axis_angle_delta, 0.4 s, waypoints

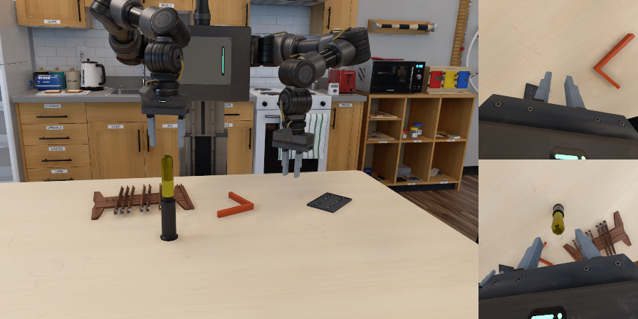R 617 -76 266, 0 1 -100, -19 -98 -1, 62. L 508 272 151, 0 0 -100, -58 -81 0, 26. Base. Camera 1627 39 503, -96 7 -27, 6 100 2

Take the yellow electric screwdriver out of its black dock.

right position: 0.2 0.1 -1.9; rotation: 0.01 -0.01 1.00 1.0; gripper: 4.6
left position: 0.0 0.0 0.0
